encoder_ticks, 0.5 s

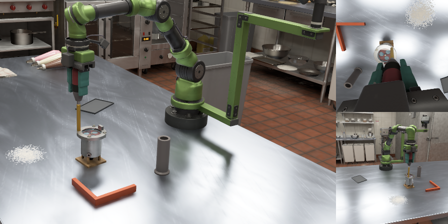R joints -11 36 -1 58 -147 -103 -152, 508 95 237, 0 0 -100, 24 -97 0, 36. Camera 1037 1230 657, -57 -74 -36, -81 59 6
1919,2457,2033,2711,378,875,324,36

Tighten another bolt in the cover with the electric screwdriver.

1924,2458,2037,2664,403,818,352,26
